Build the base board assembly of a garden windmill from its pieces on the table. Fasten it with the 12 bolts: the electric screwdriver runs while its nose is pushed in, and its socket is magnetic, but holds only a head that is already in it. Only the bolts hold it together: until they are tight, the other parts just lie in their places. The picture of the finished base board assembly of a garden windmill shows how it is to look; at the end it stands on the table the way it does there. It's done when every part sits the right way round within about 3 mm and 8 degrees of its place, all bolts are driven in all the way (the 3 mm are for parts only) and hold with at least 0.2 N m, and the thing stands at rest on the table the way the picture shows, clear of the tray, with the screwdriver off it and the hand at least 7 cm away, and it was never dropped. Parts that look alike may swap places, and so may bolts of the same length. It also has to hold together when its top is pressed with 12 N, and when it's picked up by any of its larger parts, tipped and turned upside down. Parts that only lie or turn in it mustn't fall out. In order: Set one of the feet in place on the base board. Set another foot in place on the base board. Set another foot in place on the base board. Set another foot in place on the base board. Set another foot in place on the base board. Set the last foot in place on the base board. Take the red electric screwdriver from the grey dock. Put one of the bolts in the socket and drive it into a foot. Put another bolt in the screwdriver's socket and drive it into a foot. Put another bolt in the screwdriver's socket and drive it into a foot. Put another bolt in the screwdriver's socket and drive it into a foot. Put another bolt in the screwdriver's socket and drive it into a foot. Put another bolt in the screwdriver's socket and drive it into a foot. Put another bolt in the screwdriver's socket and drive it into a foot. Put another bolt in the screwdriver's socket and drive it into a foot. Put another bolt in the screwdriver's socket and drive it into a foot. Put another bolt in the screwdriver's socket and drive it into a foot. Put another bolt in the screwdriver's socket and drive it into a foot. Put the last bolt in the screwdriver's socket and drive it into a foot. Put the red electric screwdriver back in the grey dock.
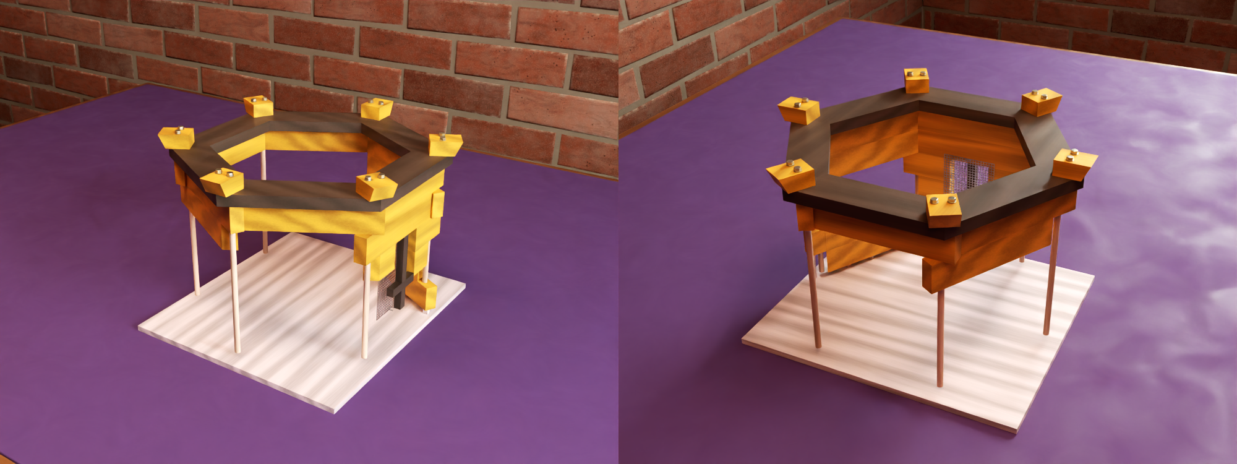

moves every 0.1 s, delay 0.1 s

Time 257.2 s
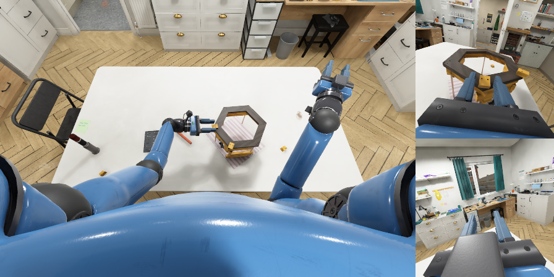C564 R605602369542491590591500458040e552651256 L503693362598519510510501401040e442643285 E500564

hold
hold
hold
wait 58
L500498500
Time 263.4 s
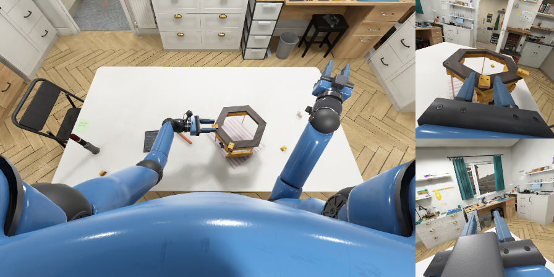C564 R605602369542491590591500458040e552651256 L503693362598519510510501401040e442643285 E500564

L500495500
L500491499
L501484500
L500479500
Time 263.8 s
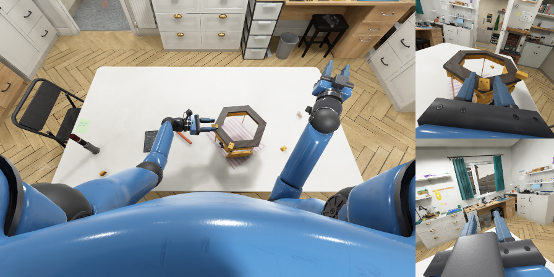C564 R605602369542491590591500458040e552651256 L503690362598519510510501401040e442644284 E500564

L495476501502501501500
L488476502505501504500
L477481503509502508500
L466486505514503511500
